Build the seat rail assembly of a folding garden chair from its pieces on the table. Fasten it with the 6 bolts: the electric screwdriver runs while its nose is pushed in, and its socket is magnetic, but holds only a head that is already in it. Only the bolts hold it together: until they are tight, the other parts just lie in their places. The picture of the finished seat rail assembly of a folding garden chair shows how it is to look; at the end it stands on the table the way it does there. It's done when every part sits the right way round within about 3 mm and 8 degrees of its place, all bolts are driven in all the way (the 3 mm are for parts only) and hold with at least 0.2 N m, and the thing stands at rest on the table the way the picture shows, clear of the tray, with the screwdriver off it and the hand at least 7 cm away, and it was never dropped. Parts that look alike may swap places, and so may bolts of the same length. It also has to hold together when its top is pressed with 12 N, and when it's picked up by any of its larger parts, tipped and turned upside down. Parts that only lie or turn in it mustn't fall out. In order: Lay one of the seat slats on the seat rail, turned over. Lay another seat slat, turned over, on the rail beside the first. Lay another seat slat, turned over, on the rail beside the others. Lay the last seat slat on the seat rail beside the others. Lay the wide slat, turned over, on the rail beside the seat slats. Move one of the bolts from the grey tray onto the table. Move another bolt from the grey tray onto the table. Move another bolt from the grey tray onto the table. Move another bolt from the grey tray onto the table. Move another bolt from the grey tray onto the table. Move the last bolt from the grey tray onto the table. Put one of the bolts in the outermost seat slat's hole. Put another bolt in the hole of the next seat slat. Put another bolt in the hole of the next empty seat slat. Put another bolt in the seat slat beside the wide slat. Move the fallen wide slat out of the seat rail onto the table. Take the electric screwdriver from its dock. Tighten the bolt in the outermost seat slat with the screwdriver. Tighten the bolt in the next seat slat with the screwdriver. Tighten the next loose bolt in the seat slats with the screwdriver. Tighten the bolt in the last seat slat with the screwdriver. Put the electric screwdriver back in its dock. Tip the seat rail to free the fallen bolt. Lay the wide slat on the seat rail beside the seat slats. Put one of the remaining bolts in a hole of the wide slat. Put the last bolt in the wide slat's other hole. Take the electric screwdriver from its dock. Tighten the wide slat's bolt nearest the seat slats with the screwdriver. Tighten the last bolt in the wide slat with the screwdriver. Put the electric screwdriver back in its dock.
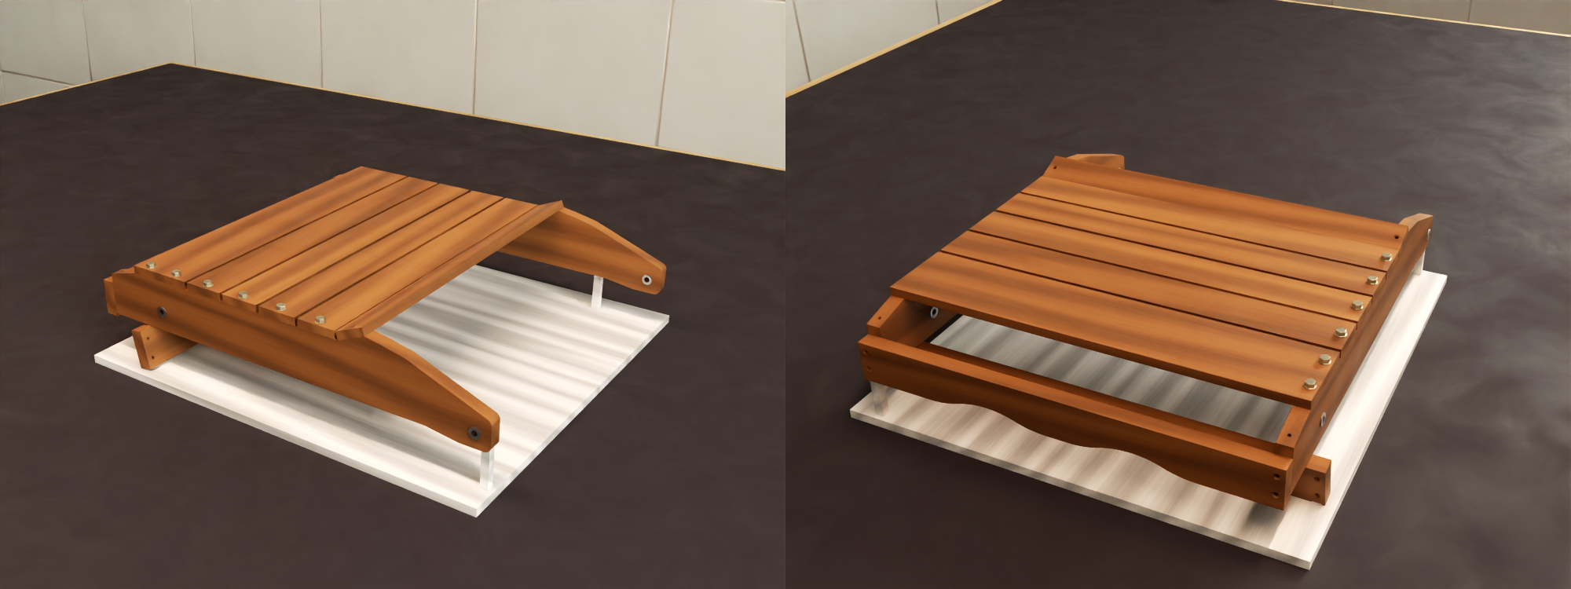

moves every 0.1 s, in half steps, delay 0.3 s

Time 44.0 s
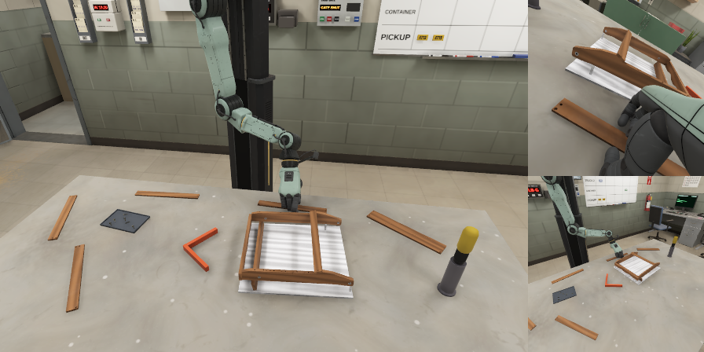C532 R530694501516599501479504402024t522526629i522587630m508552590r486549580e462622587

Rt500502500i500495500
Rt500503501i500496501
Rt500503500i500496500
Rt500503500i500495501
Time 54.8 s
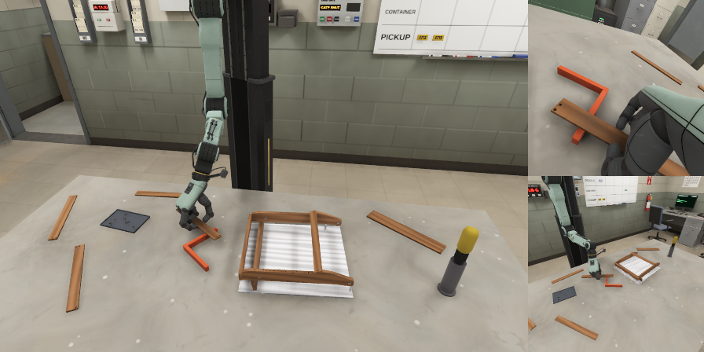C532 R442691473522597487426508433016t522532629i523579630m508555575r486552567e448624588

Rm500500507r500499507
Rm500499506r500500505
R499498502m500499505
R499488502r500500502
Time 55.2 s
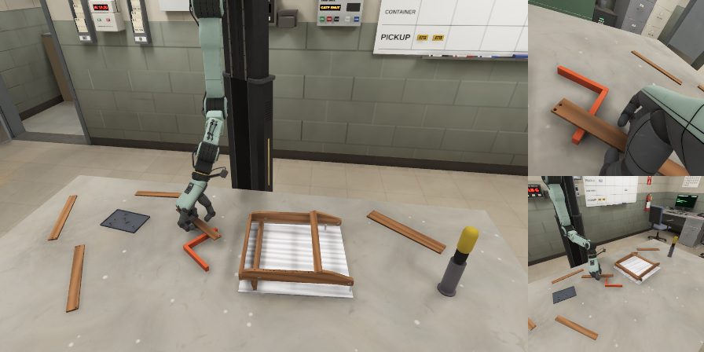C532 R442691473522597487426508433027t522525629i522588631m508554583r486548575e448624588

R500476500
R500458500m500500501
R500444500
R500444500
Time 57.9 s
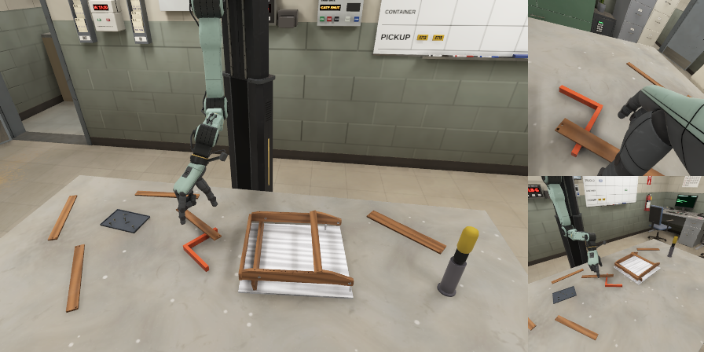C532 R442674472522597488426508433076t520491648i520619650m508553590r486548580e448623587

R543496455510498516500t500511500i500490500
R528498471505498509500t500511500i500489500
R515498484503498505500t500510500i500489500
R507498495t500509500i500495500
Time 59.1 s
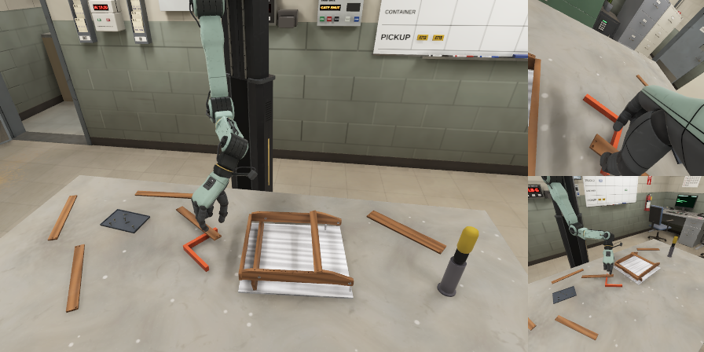C532 R457673456502600501427502432020t520528648i521582649m508552588r486548579e457617563

Rm500500502
hold
hold
hold
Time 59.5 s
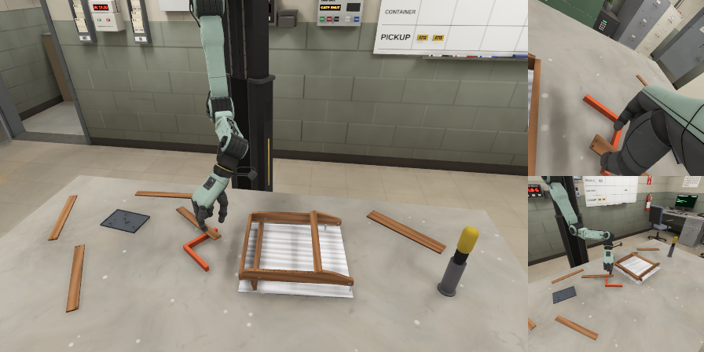C532 R457673456502600501427502432027t519524649i519589649m508552590r486548580e457617563

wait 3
R501506498
R500520497500502500500
R500532497
R500536497500502500500
R501532498
R500526500
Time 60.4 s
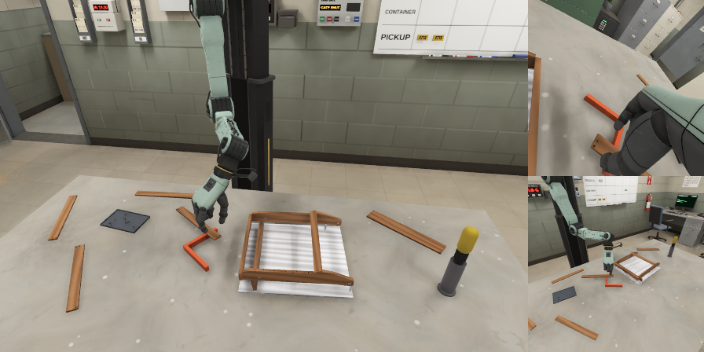C532 R457675456502600501426502432028t519524649i519589649m508552590r486548580e457616562

R500520500
R500514500
R500510500
hold
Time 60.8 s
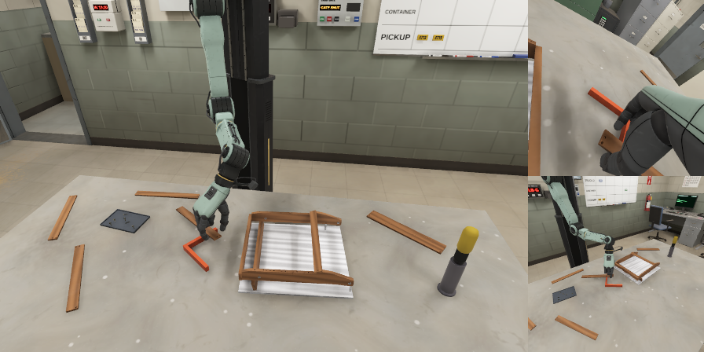C532 R457683456502600501426502433028t519524649i519589649m508552590r486548580e457616561

hold
hold
hold
hold
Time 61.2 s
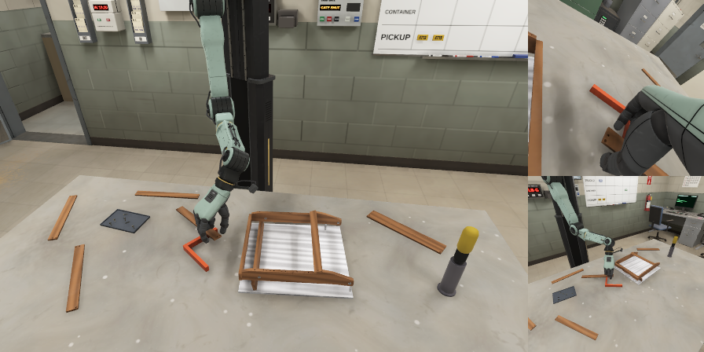C532 R457685455502600501426502433028t519524649i519589649m508552590r486548580e458616560

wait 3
Rt500506500i500498501
Rt500508500i500496501
Ri500495500
Rt500506500i500493500
Rt500505500i501493500
Rt500505500i501494500
Rt500505500i501493500
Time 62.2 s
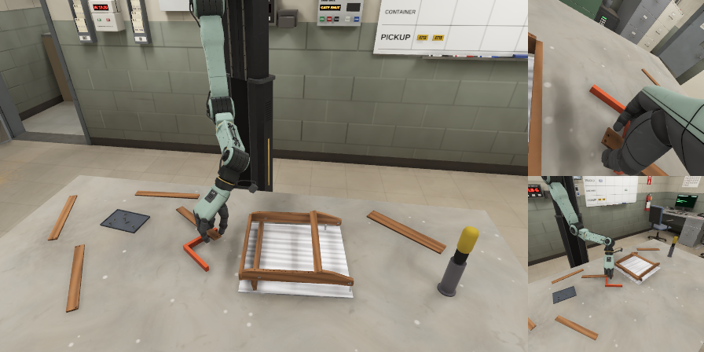C532 R457685455502600501426502433021t519530649i520586650m508552590r486548580e458616560

Rt500502499i500496499
Rt501506498i501493498m500500497r500500497
Rm500499496r500500496
Rt501508498i501493498
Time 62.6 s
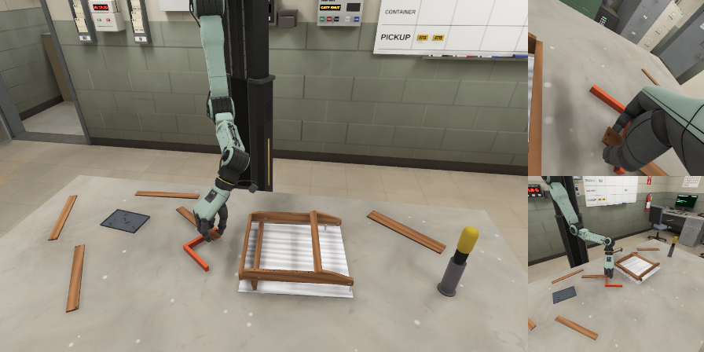C532 R457685455502600501426502433013t519535649i520580651m508552590r486548580e458616560

Ri501493499m500500496r500500497
Rm500500496r500500497
Rm500500496r500500497
Rm500500496r500501497
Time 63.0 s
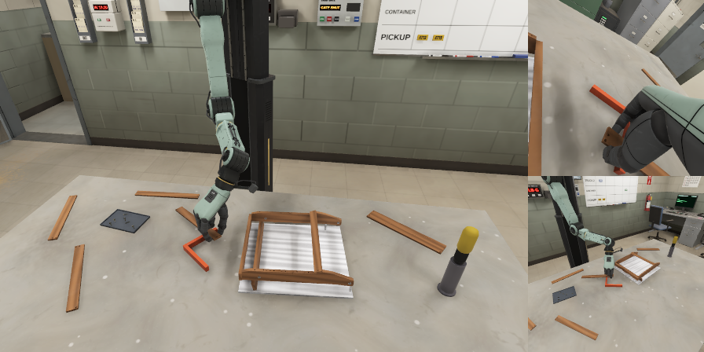C532 R457685455502600501426502433011t520535649i521578650m508551586r486548576e458616560

Rm500501497
Rr500501498
R500492500m500501499r500501499
R499476502r500501499
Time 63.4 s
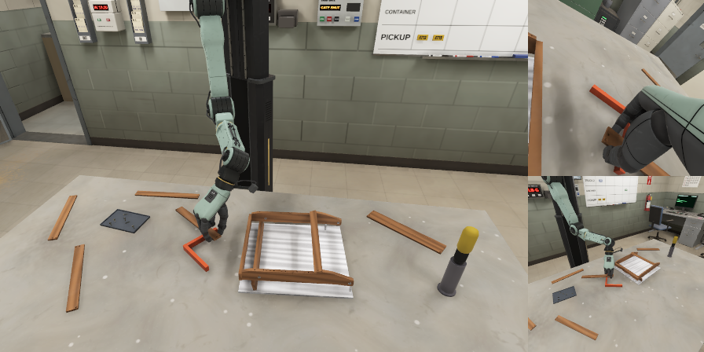C532 R457685455502600501426502433011t520535649i521579651m508552581r486549572e458616560

R496458505
R491438511500502500500
R483424517
R476416527500500500500
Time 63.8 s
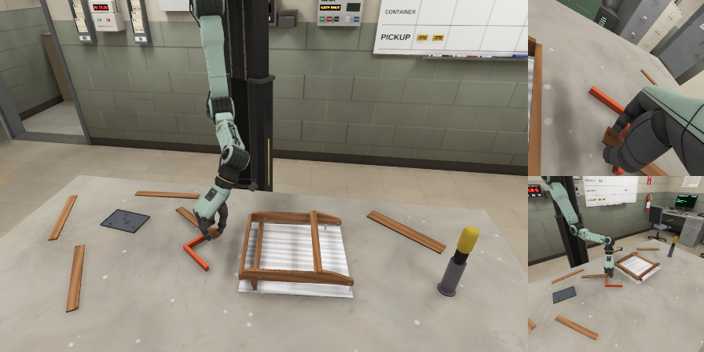C532 R457682455502600500426502433012t520535649i521579651m508553579r486550570e457616561

R470414535
R467412538
R466412537
R466412537
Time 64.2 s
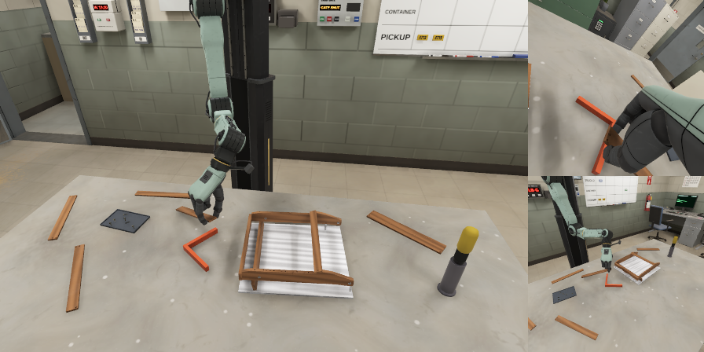C532 R455669458502600500425501433012t520535649i521579651m508553579r486550570e456618566

R463412540500496497500
R459416544493486489500
R457424545488478483500
R459440544485472478500
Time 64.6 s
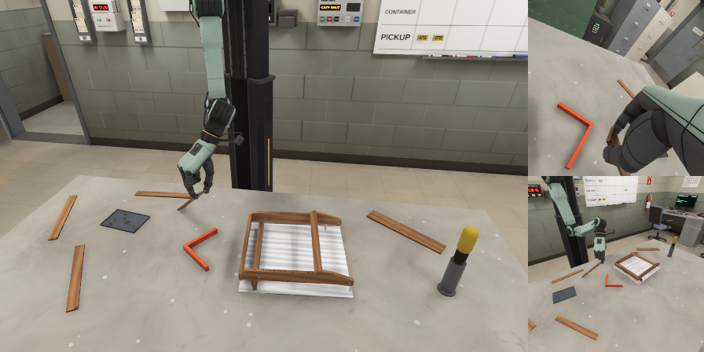C532 R447647468502600499426501433011t520536649i521578651m508553579r486550570e453620570

R473454543482468475500
R503464544483462473500
R535474543486460473500
R567490538493462477500
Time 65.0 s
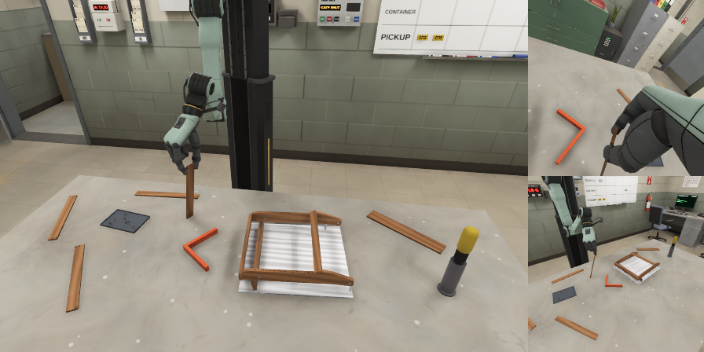C532 R440631476513599493435503424010t520536648i521577650m508553579r486550570e448622579

R586500533496462479500
R593504531498462480500
R593506531501464480500t501505499
R593504531501464480500
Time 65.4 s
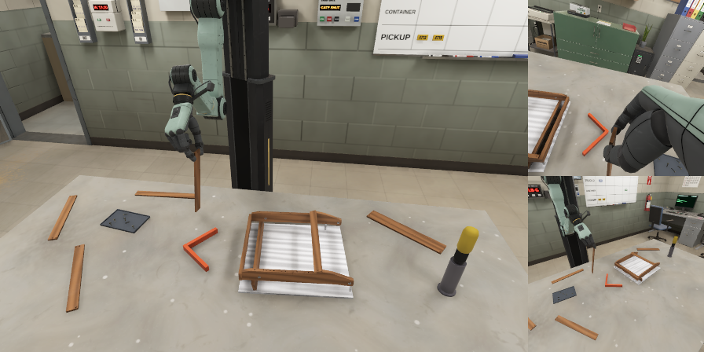C532 R446624486537592489463504407010t520537648i521577650m508553579r486550570e446624589

R594504529499464482500
R596506531499464482500
R597506532501464480500
R596504531499464479500
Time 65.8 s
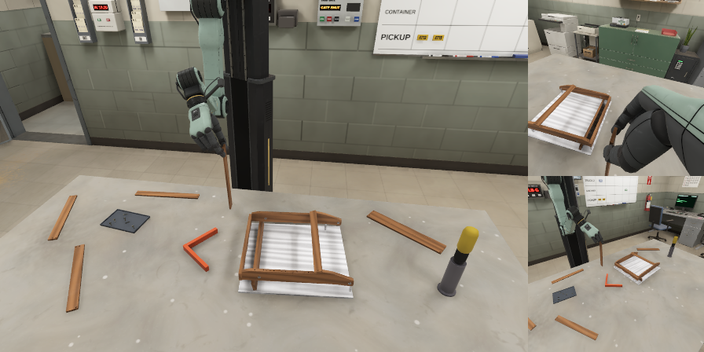C532 R467625493551586500491506401010t520536648i521577650m508553579r486550570e447624594

R587508529500464477500i500494498
R566518520504470470500
R532528508507478462500
R483534492511490460500
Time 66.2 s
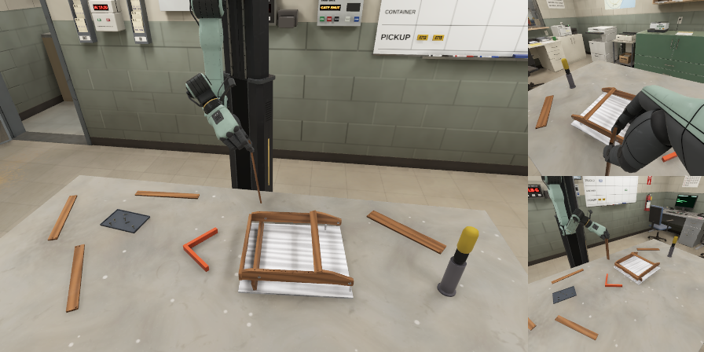C532 R486625500559580513516504401010t520536648i521577650m508553579r486550570e448624596

R446534478512498466500
R426526471508500481500
R421518470503500493500
R421518470
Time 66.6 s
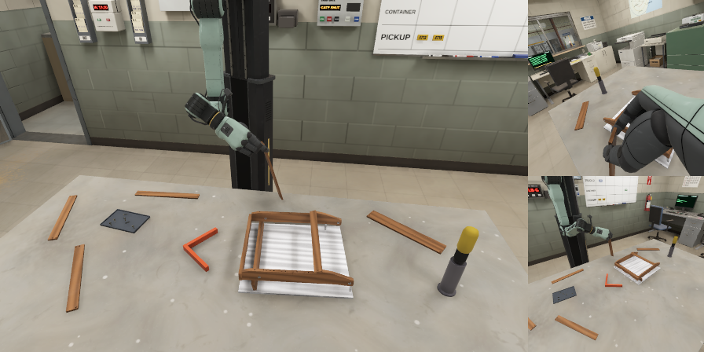C532 R496630504574560530537500407010t520536648i521577650m508553579r486550570e447624596

R421524470
R424528470502500501500
R426532471
R427536473499500504500
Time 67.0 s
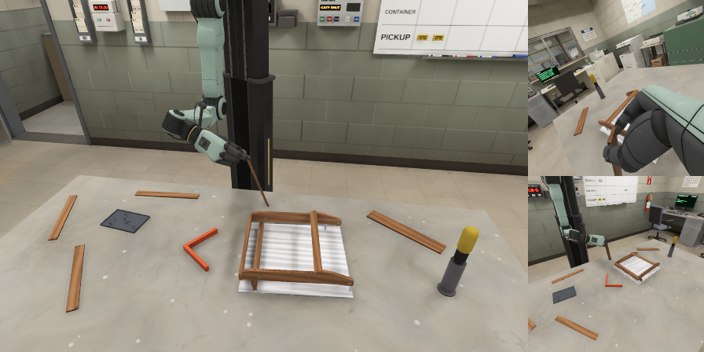C532 R479634497580551531537500407010t520536648i521577650m508553579r486550570e444624589

R432540473498500509500
R435546476497500510500
R436550477496500512500
R439554477497500513500
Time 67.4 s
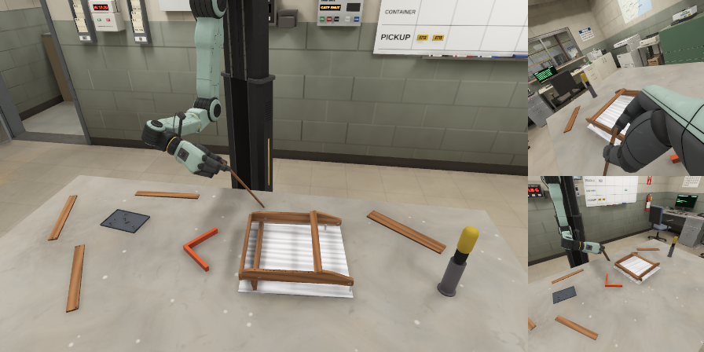C532 R465640492580551531536500407010t520536648i521577650m508553579r486550570e439622580

R443560478496500515500
R449566480496500515500
R455568482494500513500
R460572486494500513500
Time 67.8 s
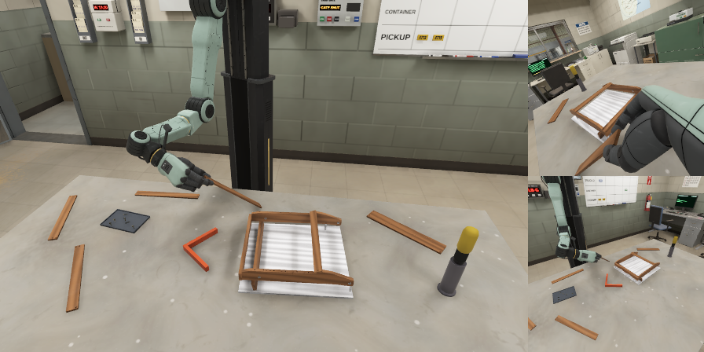C532 R450651486576557530537500407010t520536648i521577650m508553579r486550570e432619572

R466576488496502512500
R470578489497502510500
R476576491
R485564496499500504500
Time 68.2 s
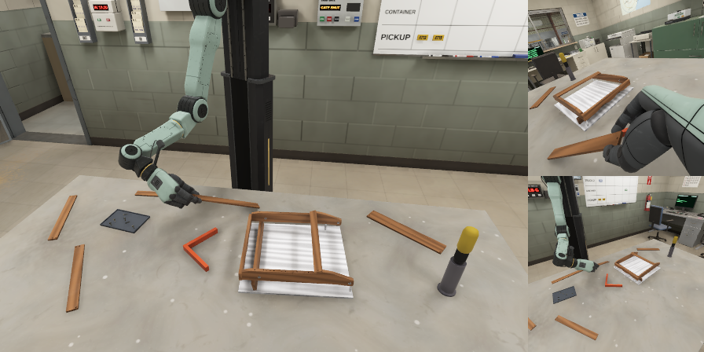C532 R439666482571564528537500407009t520536648i521576650m508553579r486550570e427616565

R491548498
R496532499
R498520499
R498510499
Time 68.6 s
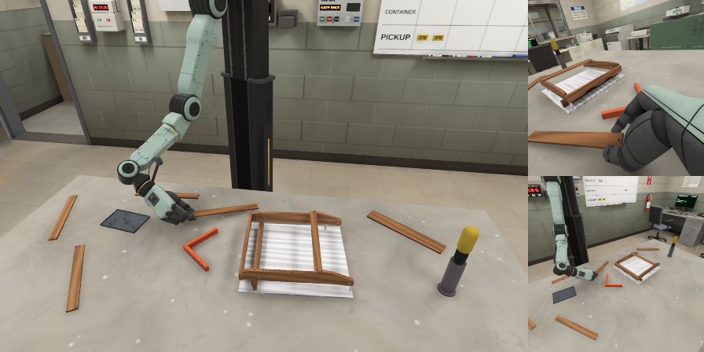C532 R433683480568568527537500407009t520536648i521576650m508553579r486550570e421611558

hold
hold
R500500500499500502500t499505499
hold
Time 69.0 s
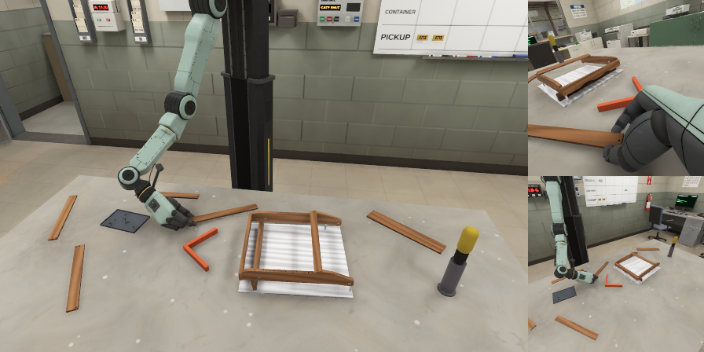C532 R432690479568569527537500407009t521536648i521576650m508553579r486550570e419608554

hold
hold
Rt499503499i500497499
Rt500501500i500499500
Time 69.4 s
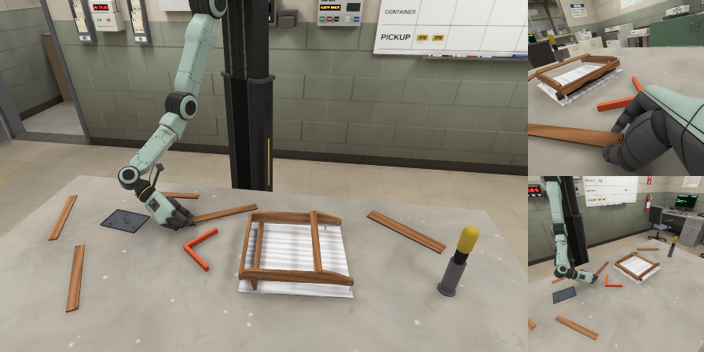C532 R432690479567569527537500407009t521536649i521576650m508553579r486550570e419609555

Rt500499500i500501500
hold
Rt500498500i500501500
Ri500501500
Rt499495500i499504500
Rt499490500i499509500m500499504r500499504
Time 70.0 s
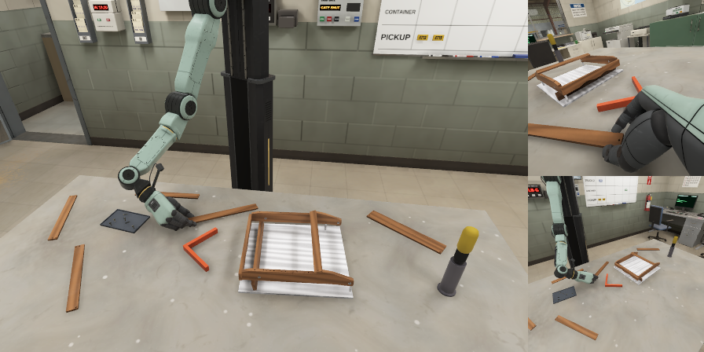C532 R432690479567569526537500407011t521536649i521578650m508553579r486550570e419609555

Rt498486500i498513500m500498505r500499506
Rt498487500i499512500m500498505r500499506
Rt498490500i499509500m500501506r500499505
Ri499506500
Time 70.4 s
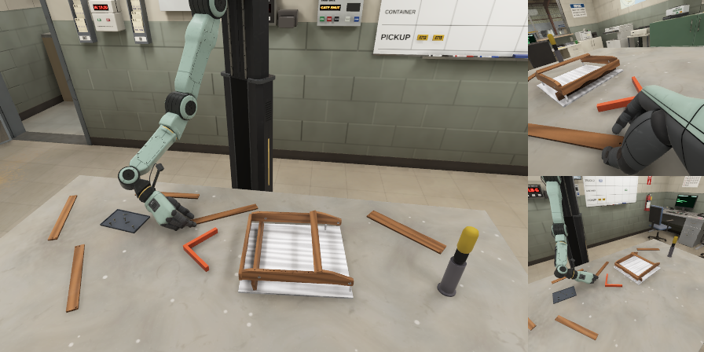C532 R432690479567569526537500407015t521533648i520580650m508553579r486550570e419609555

R500496500t499498500i500504500m500501504r500500503
R496482499t499501500i501500500
R495470496499500504500t501514499i502488499m500500499r500500499
R503466500498500509500t502526496i503476496m500500496r500500496
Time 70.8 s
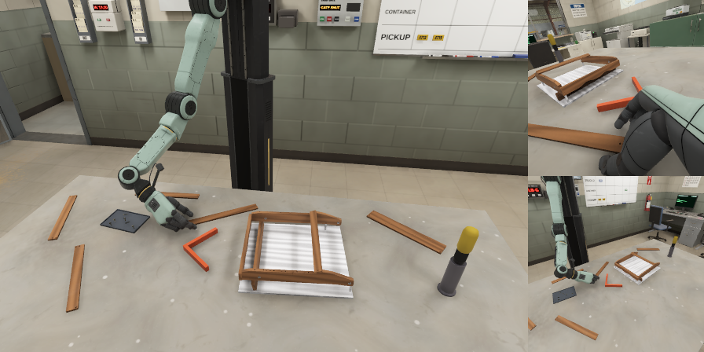C532 R432690479567569526536500407034t520520648i519593650m508552587r486549578e419609555

R512468504496500512500t503534491i504468492
R512466504494500513500t499492501i498506501m500500502r500500502
R516470505493500518500i497518504m500500503
R524474509491500521500
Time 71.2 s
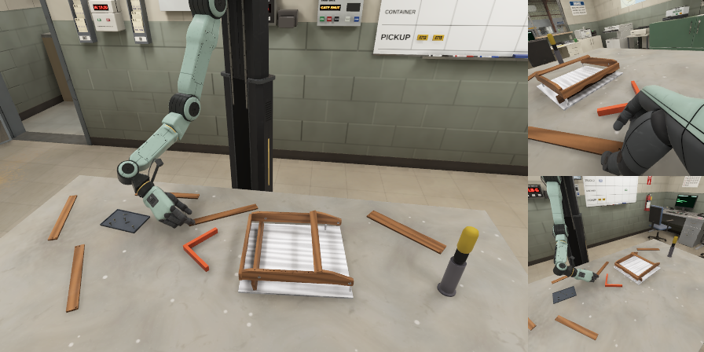C532 R431684479564572526536501407017t520531647i521582649m508552587r486549578e423612560

R531474512490500525500m499500501
R534472512489500527500
R536472513489498527500
R527480511493500522500t501500500
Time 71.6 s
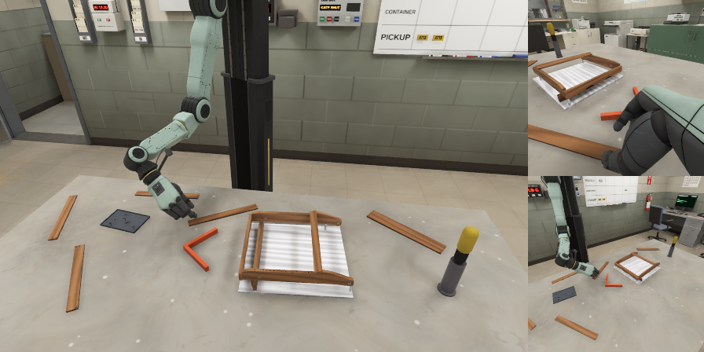C532 R434678480553582521536501407025t519526648i520587650m508552589r486549580e431618570

R515488507496500512500
R506496502
R501498498499500502500
hold
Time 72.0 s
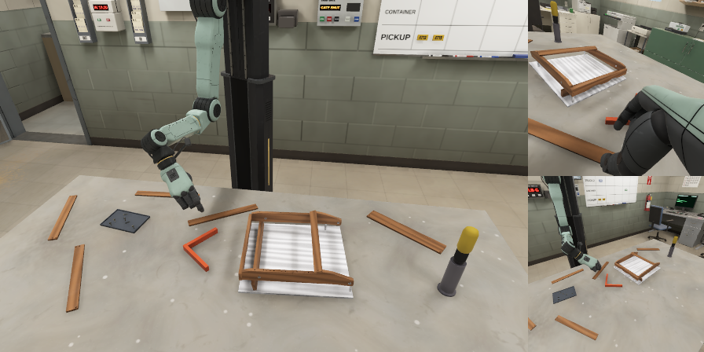C532 R440673482537592515536501407028t519523648i520589650m508552589r486549580e440622581

hold
hold
hold
hold
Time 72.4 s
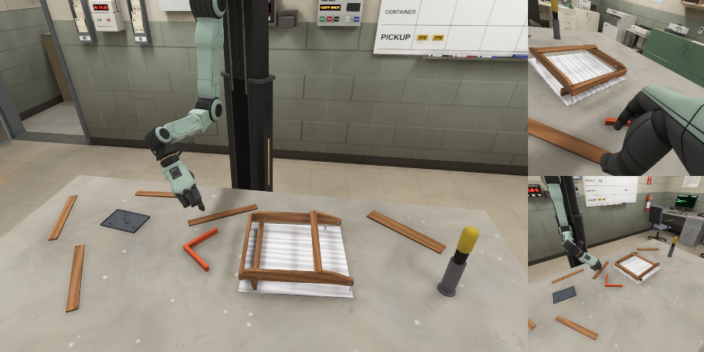C532 R441672483533593514536501407028t520524648i520589650m508552589r486549580e440622582

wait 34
Rt500499501i500501501
Rt499493502i499510502
Rt499480502i499522501
Rt501474500i500526499
Rt501474497i501522497
Rt501482497i501515497
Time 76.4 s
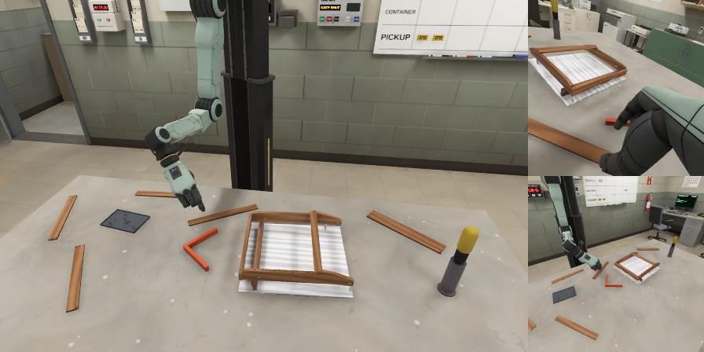C532 R441672483533593514536501407032t519521649i519592651m508552589r486549580e440622582

hold
Ri500503499
hold
hold
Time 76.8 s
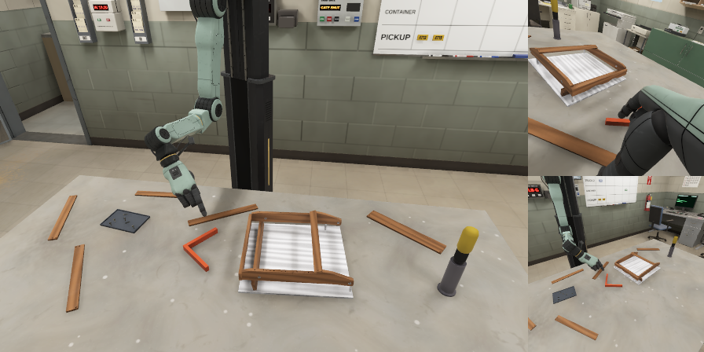C532 R441672483533593514536501407078t520490648i520622649m507552589r486549580e440622582

R503496502t500506501i500493502
R509482505500500503500t500510501i500489502
R519464508499500504500t500512501i500487501
R533440513499498507500t500511500i500489500
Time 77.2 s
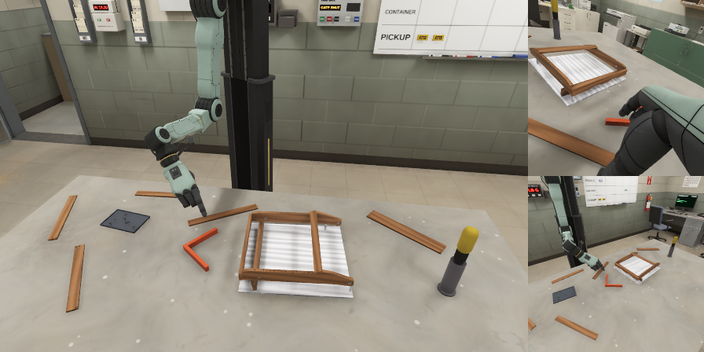C532 R441672483533593514536501407083t520487648i520625648m507552589r486549580e440622582

R545420518498498512500t499510500i499490500
R549412519498500512500t499510500i499490498
R551412520498500512500t500509496i500489491
R550410517498498512500t501510489i502490486
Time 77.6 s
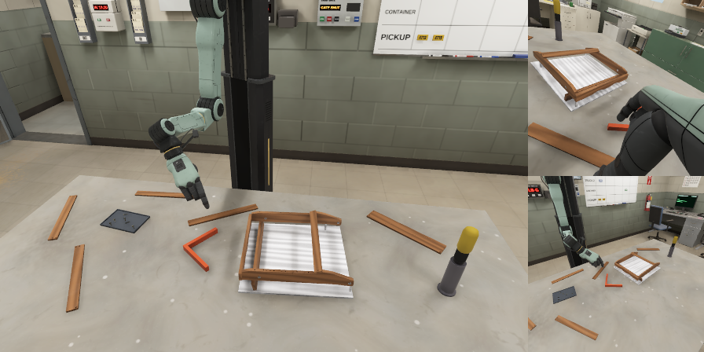C532 R444666484531594513536502407064t520499649i520612650m507552589r486549580e442623585

R549414516500498510500t502510484i503492483
R543424514500500510500i501497492
R535436510501500508500t501505490i501496495
R525456507501498506500t501506495i500499501
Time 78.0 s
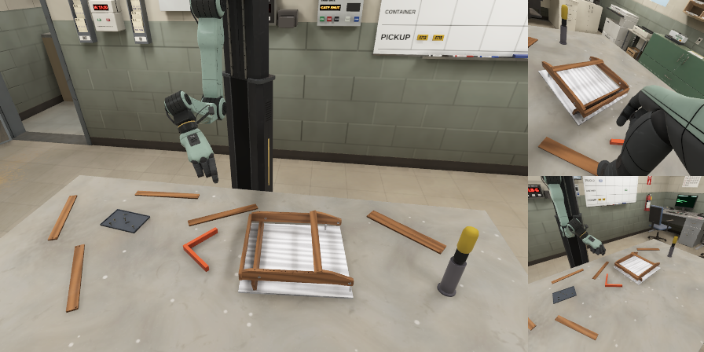C532 R456644489520597511536503407040t520514644i520594641m507552589r486549580e445623587

R515476504t501511495i501494499m501500498r500500498
R506490499t501515496i502488498m501500496r500500496
R501496498t502518494i503482494
Rt499493502i499504500m500500502r500500502
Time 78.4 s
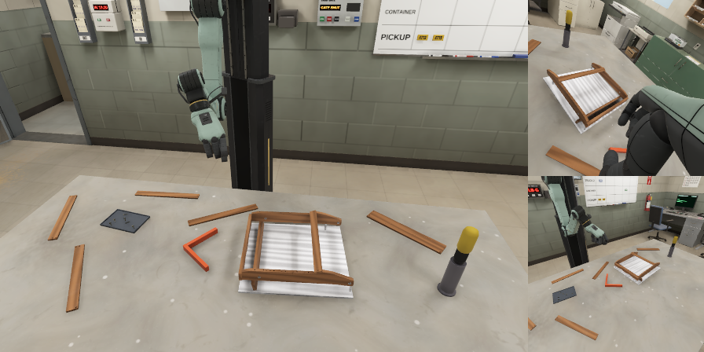C532 R463631491513599510535505407030t522522630i522589631m507552589r486549580e447623583

Rt499487503
Ri498512502
R499506502
R500516500e500514500
